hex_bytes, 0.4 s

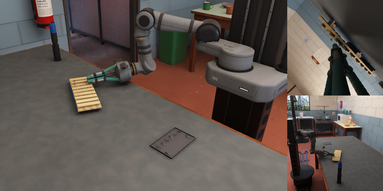R -253 560 1151, -93 10 -34, 9 100 4, 5. Base. Camera 612, 1 49 87, 100 -1 0

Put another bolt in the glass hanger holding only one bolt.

800826804800800800FFF800800800
